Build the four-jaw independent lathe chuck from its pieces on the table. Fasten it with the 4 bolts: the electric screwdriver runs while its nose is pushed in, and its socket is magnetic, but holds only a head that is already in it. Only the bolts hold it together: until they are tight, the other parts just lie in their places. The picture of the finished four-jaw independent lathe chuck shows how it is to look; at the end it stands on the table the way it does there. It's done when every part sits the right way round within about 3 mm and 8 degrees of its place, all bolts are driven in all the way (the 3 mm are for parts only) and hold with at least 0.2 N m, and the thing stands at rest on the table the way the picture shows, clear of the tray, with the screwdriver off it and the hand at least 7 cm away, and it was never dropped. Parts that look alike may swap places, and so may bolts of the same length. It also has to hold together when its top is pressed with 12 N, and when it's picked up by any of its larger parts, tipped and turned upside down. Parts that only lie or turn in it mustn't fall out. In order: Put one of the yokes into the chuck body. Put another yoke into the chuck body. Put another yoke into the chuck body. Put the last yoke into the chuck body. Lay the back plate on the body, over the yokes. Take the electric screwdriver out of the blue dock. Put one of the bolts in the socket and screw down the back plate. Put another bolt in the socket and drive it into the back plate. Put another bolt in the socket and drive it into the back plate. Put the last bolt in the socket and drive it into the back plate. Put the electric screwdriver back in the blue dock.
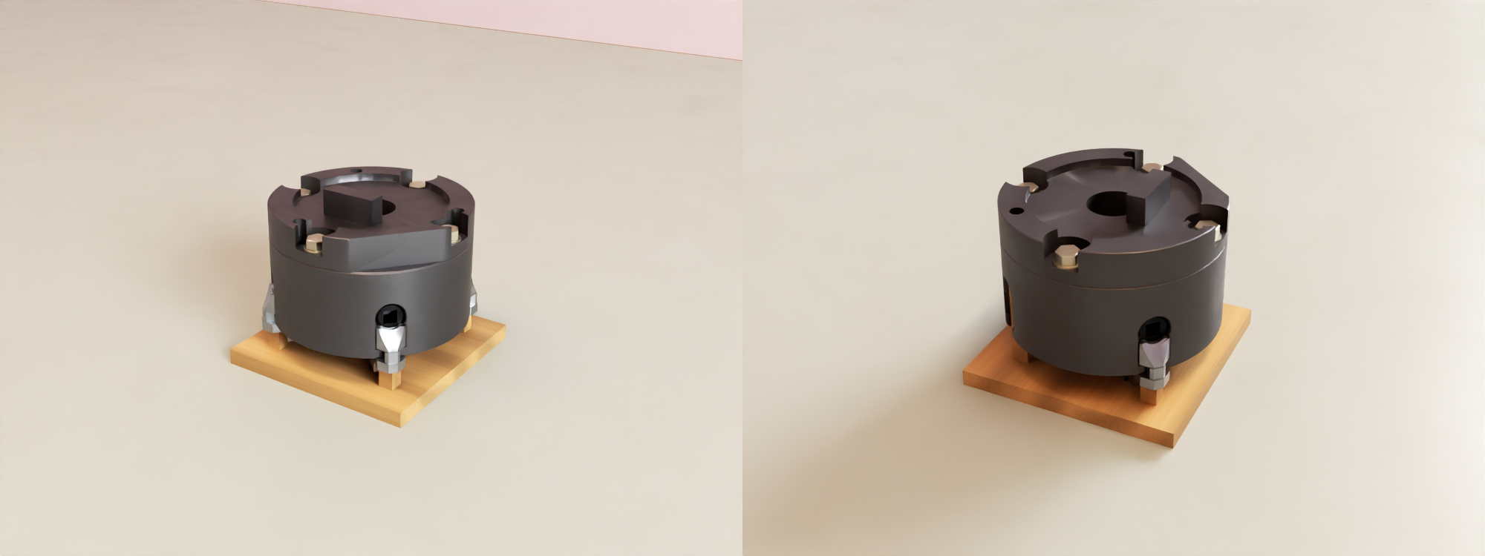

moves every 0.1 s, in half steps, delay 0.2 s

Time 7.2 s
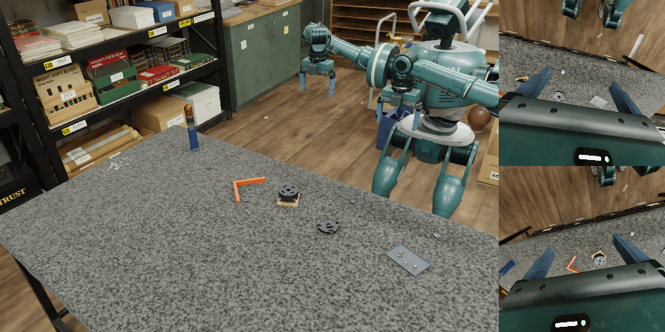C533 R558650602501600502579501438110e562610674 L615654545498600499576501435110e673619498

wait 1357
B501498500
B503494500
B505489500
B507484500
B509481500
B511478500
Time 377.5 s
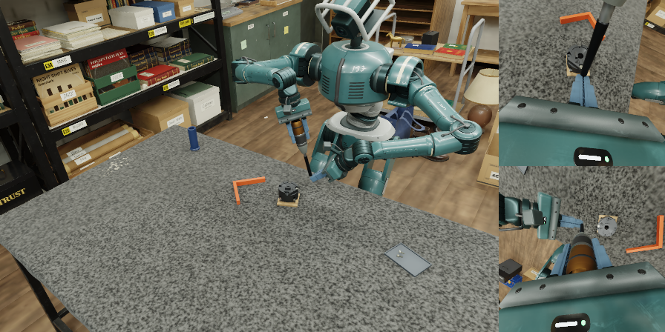C533 R535663532523596486403523492037e486622605 L545696527434568532546503589001e655651507

R500498500494474503500 L500498502
R500498498502506500500
R500498498504524498500 L500496500
R500498500502518498500
hold
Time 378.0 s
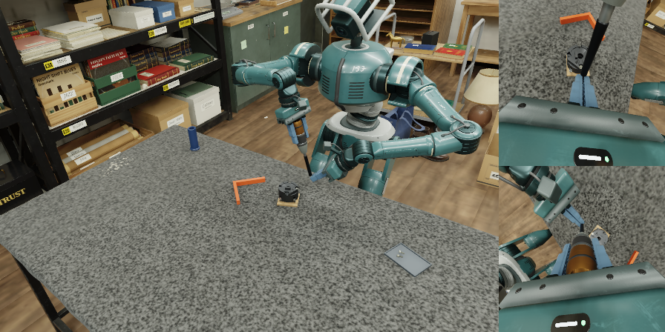C533 R535663532525596487419513443037e486624605 L545696527434568532546503589002e655650507

hold
hold
hold
hold
hold
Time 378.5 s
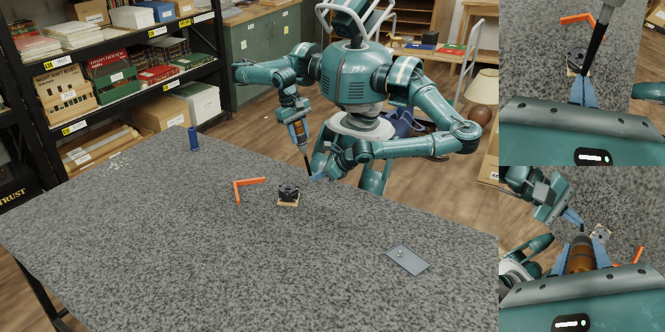C533 R535663532524596487415514449037e486623605 L545696527434568532546503589002e655650507

hold
hold
hold
hold
hold
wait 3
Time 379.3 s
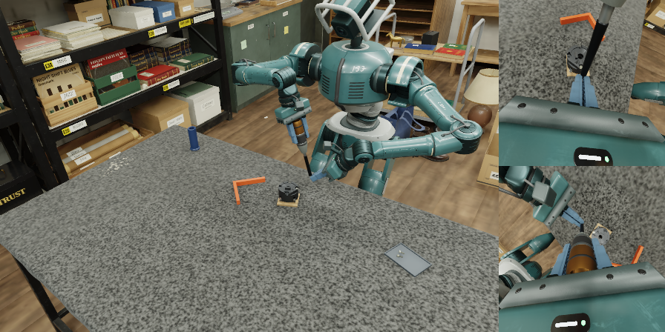C533 R535663532524596487415515449037e486623605 L545696527434568532546503589002e655650507

hold
hold
hold
hold
hold
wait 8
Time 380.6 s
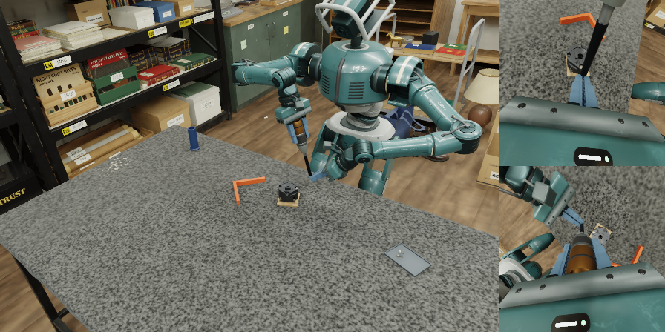C533 R535663532524596487415515449037e486623605 L545696527434568532546503589002e655650507

hold
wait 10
L500502500500500500515
L502502500500500500512
L504502500
L515494496
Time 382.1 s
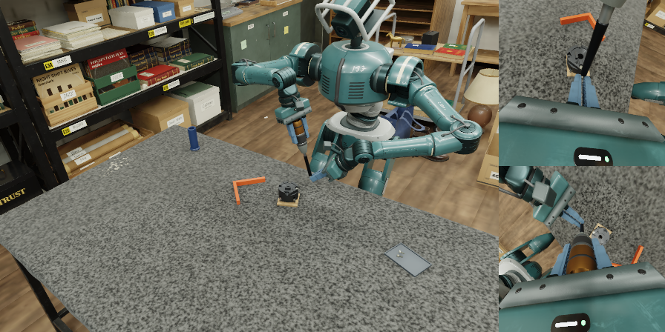C533 R535663532524596487415514449037e486623605 L545696527434568532546503589009e655650507

L526484487500500498503
R496490502 L543482470497500492500
R487482505502502500500 L557490456492500483500
R470482513504514498500 L567502441487500472500
R453488521506530497500 L572510429482500464500
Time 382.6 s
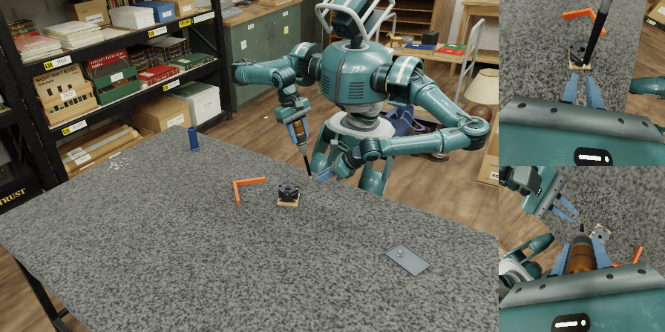C533 R535662532524596486415515450037e486623605 L553693523437571531546503589017e660648508

R443496524511544495500 L575514421480500462500
R441504524513552493500e475494542 L575516415480500460500e504474498
R443512522513556493500 L575520415480502460500
R444518520515558494500 L578520414480500460500
R448526515515556494500 L575522415480500460500
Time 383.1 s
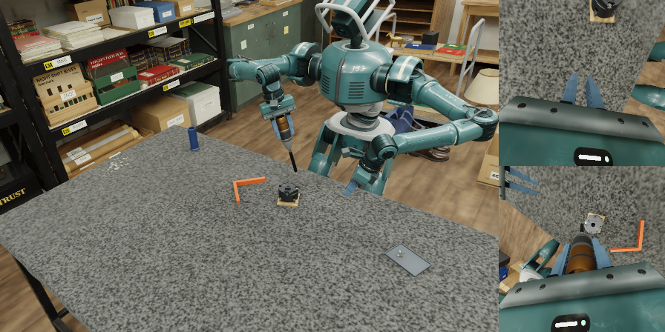C533 R520662538524596486404522485037e480622614 L572695502465592517547502588017e665641509

R455534511513556493500 L571524415478500459500
R465540510511550495500 L569528415478500459500
R475542511509538495500 L567530415478500459500e471492489
R485536506506522497500 L569534417478500457500
R494524501 L567538421478500457500
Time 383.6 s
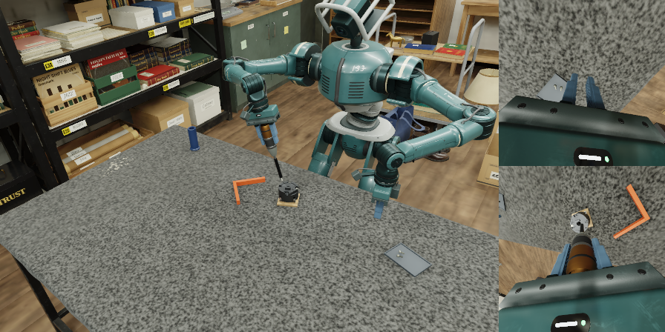C533 R507671542522596486411526537037e476625622 L591701480501600499547501588017e662639508

R500510500e498498502 L556548431480502462500
L542554446483502470500e460518494
R500498500 L524548466490500483500
L509536487
L502518496
